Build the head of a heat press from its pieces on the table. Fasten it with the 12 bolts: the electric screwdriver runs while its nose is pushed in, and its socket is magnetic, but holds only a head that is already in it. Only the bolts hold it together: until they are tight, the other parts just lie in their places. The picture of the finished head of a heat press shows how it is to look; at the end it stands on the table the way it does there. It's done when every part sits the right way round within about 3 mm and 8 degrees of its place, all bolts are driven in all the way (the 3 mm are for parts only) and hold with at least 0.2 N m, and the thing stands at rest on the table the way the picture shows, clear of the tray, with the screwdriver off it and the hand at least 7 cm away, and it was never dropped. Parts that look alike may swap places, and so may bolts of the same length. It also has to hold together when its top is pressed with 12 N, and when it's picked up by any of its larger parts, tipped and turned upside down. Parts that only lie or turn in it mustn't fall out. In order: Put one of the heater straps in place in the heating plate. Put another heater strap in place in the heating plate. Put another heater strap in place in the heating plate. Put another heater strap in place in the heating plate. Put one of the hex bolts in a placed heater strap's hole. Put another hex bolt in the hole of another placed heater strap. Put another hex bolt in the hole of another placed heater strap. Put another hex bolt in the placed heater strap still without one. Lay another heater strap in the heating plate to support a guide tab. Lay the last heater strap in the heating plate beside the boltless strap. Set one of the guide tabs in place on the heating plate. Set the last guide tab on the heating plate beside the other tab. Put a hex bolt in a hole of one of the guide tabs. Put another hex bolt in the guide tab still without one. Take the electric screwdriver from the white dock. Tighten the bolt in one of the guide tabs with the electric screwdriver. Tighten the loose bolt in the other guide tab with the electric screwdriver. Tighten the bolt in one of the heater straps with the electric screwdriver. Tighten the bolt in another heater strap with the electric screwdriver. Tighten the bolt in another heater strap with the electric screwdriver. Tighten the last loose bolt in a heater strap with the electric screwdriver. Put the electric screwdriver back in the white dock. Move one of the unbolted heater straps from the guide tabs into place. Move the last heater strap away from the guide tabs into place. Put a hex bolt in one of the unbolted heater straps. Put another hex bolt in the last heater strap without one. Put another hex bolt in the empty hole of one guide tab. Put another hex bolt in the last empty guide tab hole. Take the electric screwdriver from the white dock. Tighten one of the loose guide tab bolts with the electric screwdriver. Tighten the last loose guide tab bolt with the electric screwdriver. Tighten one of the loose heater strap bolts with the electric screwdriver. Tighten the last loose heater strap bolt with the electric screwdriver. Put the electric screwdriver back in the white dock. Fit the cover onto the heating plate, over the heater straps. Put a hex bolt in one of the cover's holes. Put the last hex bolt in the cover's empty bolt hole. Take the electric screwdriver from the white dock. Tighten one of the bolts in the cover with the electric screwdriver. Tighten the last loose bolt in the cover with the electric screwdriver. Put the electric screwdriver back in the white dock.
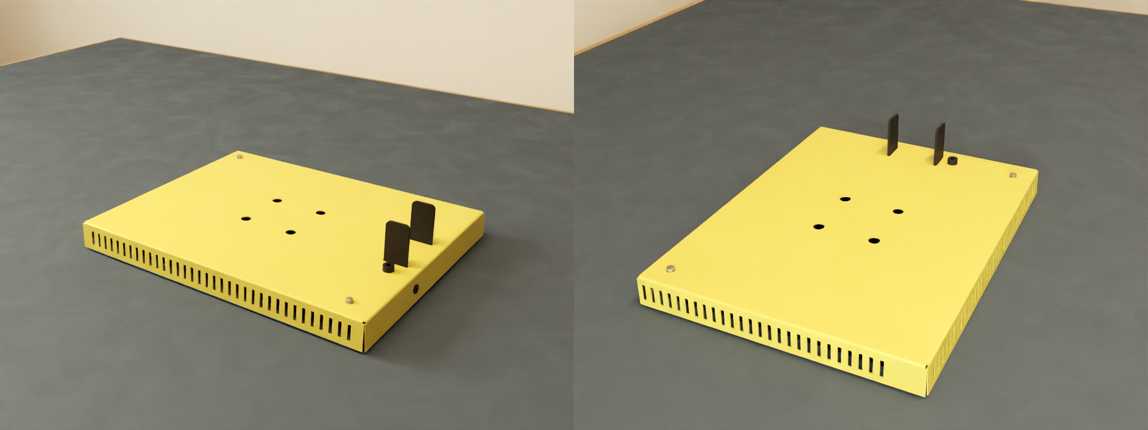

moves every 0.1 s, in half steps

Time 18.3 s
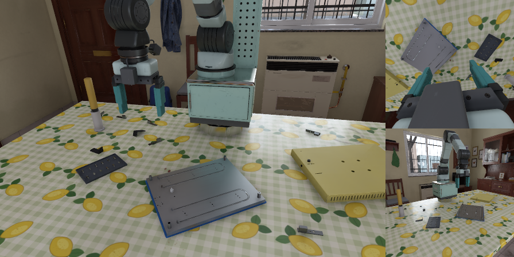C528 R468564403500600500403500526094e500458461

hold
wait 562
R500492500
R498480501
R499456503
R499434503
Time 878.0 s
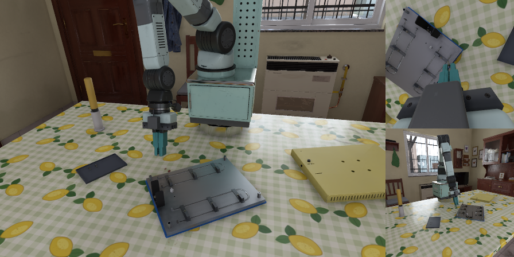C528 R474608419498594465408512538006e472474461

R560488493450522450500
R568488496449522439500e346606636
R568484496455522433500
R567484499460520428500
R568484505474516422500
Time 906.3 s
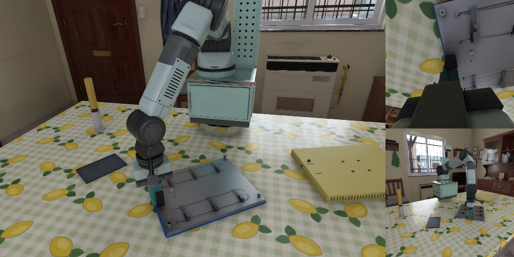C528 R473624386501600500593499537004e511503422

R500502500
hold
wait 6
R500502500500500500515
R500502500500500500506
hold
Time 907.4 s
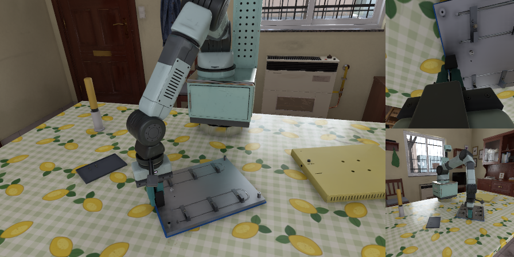C528 R473625386501600500593499537012e510503422

R500500500
hold
hold
hold
hold
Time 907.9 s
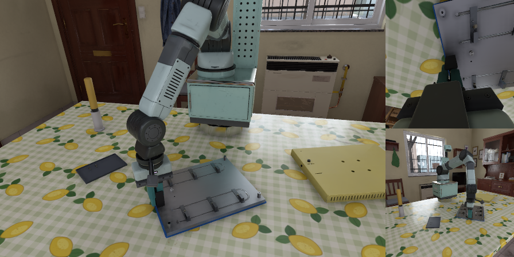C528 R473625386501600500593499537010e510503422

hold
hold
hold
hold
hold
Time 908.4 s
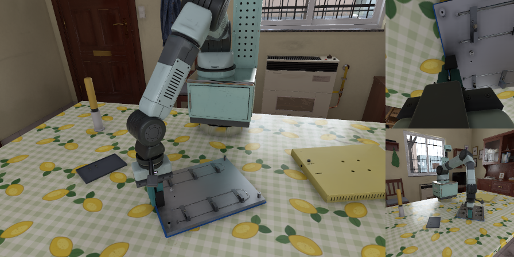C528 R473625386501600500593499537010e510503422

hold
hold
hold
hold
hold
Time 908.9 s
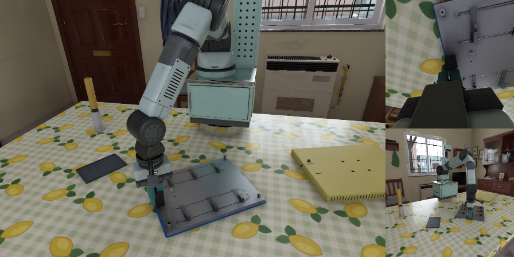C528 R473625386501600500593499537010e510503422

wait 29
R500496500
R500488500
R500476500
R501464502
R501450502
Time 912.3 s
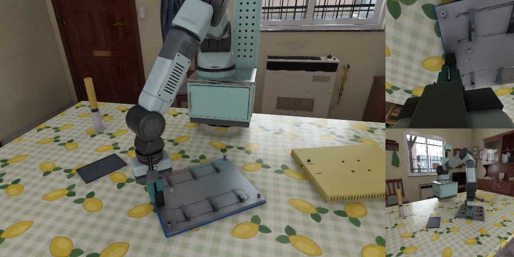C528 R473621386501600500593500537010e511500424

R501442502
R495442502
R484444507500502500540
R462450517500504500540
R442458528500506500540
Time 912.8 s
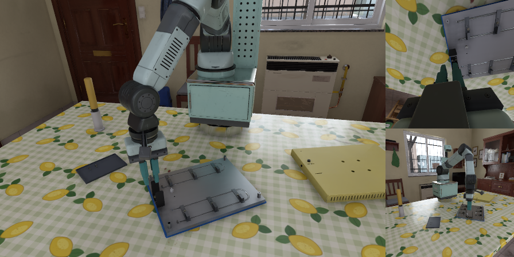C528 R469606388501600500593500536023e512490428

R425466538500508500537
R414470547500510500500
R410472553502510499500
R406468559502510499500
R410468559500510500500
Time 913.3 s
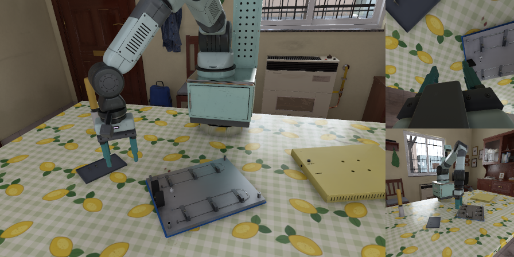C528 R448598400501600500596499529060e500486433

R413470565500510500500
R415470570500510500500
R420468571500510500500
R424468575500510500500
R427470578500510500500
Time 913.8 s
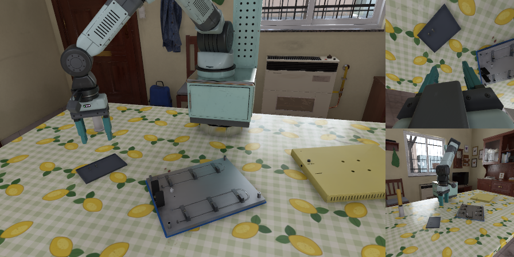C528 R427590418501600500598499520060e487482442

R430468584501510502500
R435466586501510502500
R439466588500510500500
R439468590500510500500
R443468593500510500500
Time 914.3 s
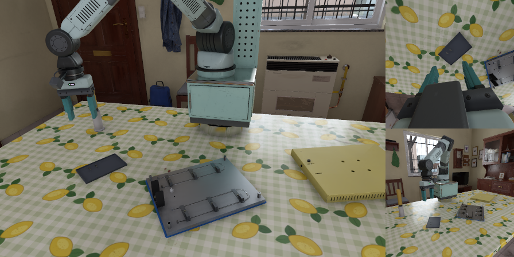C528 R410581440500600499599500511060e477478452

R450468594500510500500
R453468597500510500500
R456468603502510499500
R462472602502510499500
R469472599500510500500
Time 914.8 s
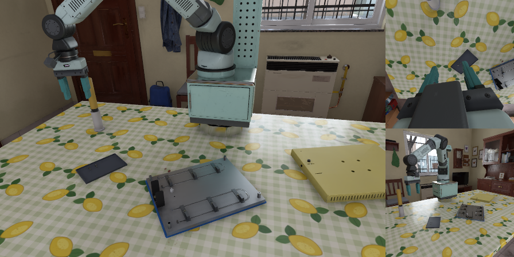C528 R399573465501600500600499502060e470475463

R470470605500510500500
R473470606500510500500
R476470605500510500500
R480468607500510500500
R485472600501510502500
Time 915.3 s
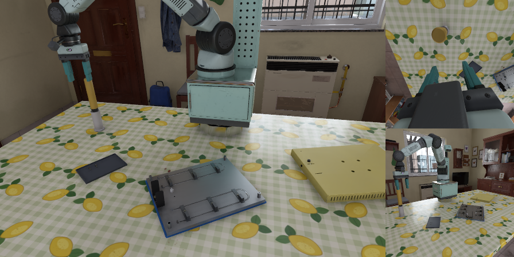C528 R392566492500600499600499493060e464472476

R491480587500508500500
R495492563500506500500
R498500545
R500508520502502499500
R500512509
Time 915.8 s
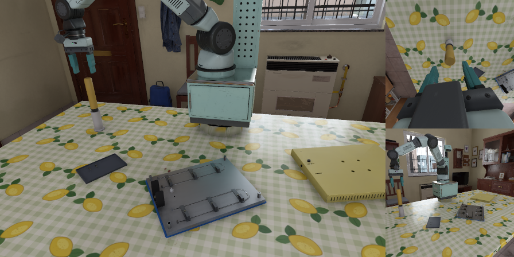C528 R391564507500600499599500489060e461471482

R498512501
R500510500
hold
hold
hold
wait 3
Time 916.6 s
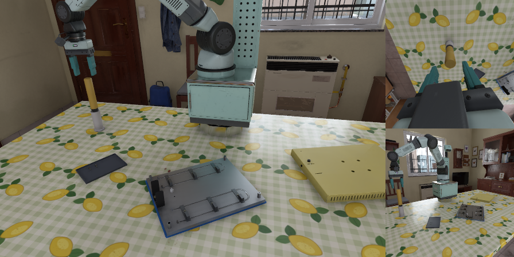C528 R391566507501600500599499489060e460472482

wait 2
R500504500
R500510500
R500522500
R501534502
R503544501
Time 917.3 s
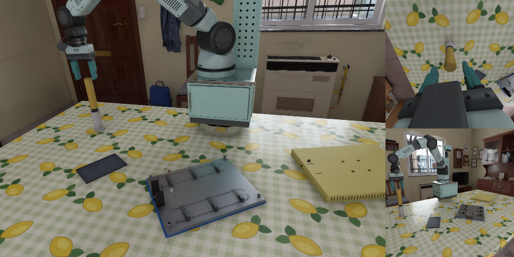C528 R391571508501600500599499489060e459474482

R502550499
R499552498
R498550501
R498540501
R500530500
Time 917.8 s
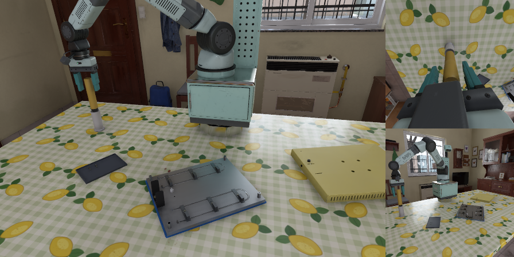C528 R391583508501600500599499488060e454479481

R500518500
R500512500
R498506501
hold
hold
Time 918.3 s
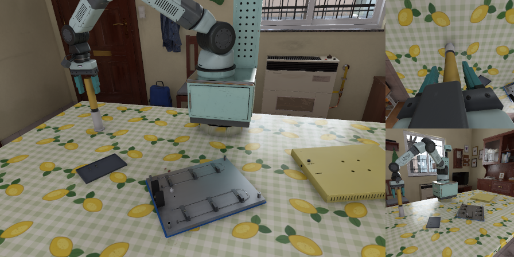C528 R391585508501600500599499488060e453481481

R500500500498500501460
R500500500498500501460
R500500500500500500460
R500500500500500500460
R498500501501500502468
R498498501501500502500
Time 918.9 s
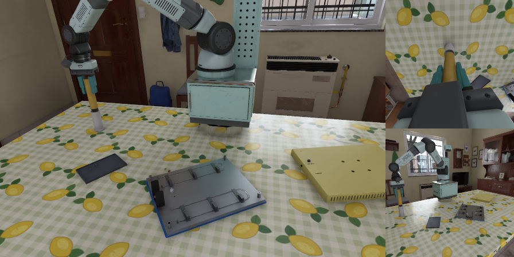C528 R391585507501600499599499488031e453481482

hold
hold
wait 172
R498492501
R498484501
R498468501
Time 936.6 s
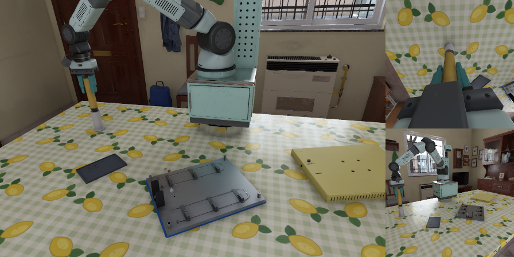C528 R391584508500600499599500488031e454480482

R500456500
R500444500
R500442500
R498438501
R498436501
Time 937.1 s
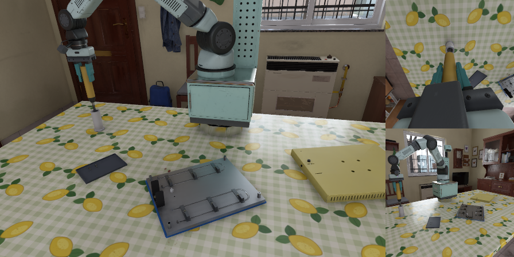C528 R391571508500600500599500489031e458474482

R498436501
R499438498
R501446487500496500500
R503454472500488500500
R506472449500478500500
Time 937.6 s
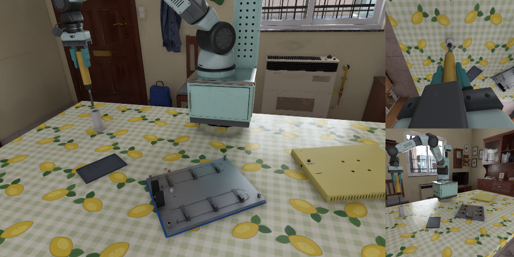C528 R391557505500600500600500492031e464469482

R507484427500470500500
R511500406500464500500
R516506392500458500500
R523510389500456500500
R530508390500456500500
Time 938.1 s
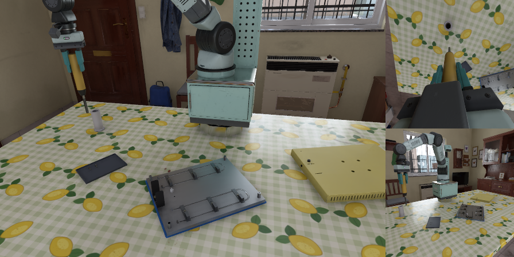C528 R394556482500600500597500525031e470467475

R534506389499456498500
R536506392499456498500
R542506396498456501500
R548506396498454501500
R551506397500454500500
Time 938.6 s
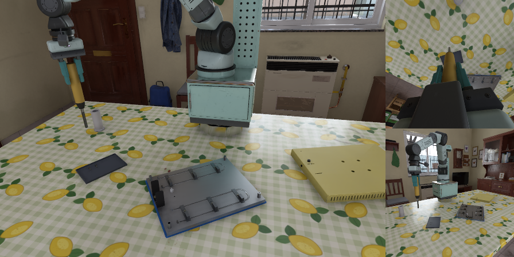C528 R404558454500600499580500560031e478465467

R552508400500456500500
R558508404500456500500
R563506411500456500500
R570506410500456500500
R570506416499456498500
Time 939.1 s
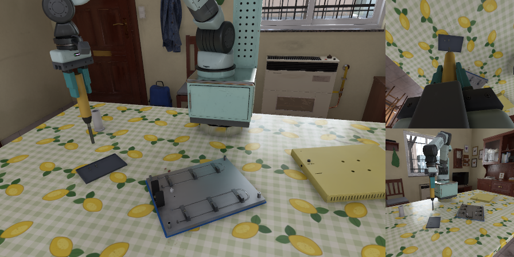C528 R419561430500600500550500586031e486465461

R577508416499454498500
R575508423500456500500
R582506422500456500500
R584504428500456500500
R586504433500456500500
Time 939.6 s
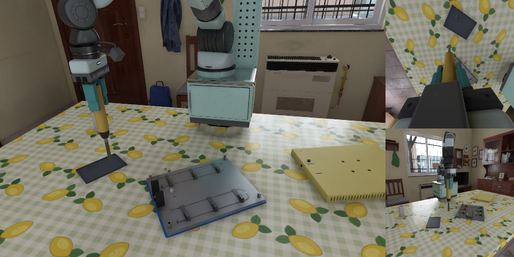C528 R439563410500600500513500599031e494464456

R592506435500454500500
R592506442500456500500
R596508445499458498500
R589508454499462498500
R572510466500466500500
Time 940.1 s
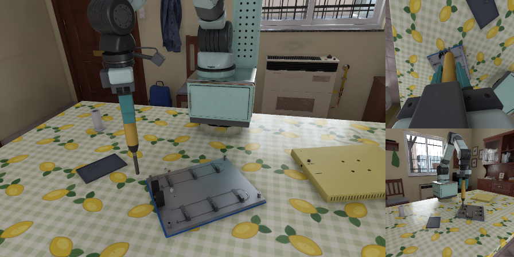C528 R463565395501600500475500597031e503464452

R553510477500476500500
R532514484500486500500
R514514492
R503514497500498500500
R500508500
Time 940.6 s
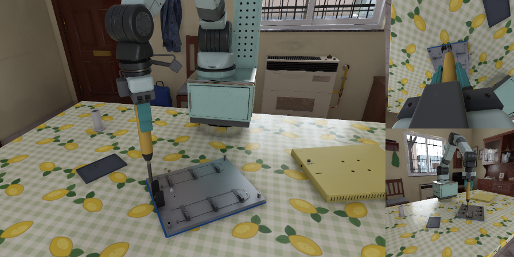C528 R471568391500600500463500593031e505465450

R501504502
hold
R500498500
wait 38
R500500500
R500508500
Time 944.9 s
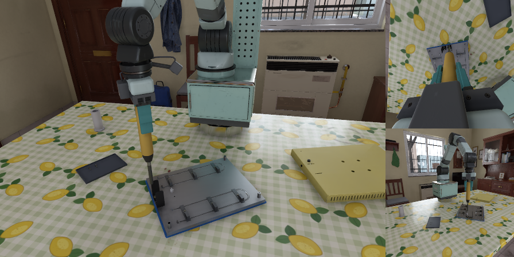C528 R471570392500600500463500593031e505465450

R501518502
R503528501
R505536502
R505536502
R504532500
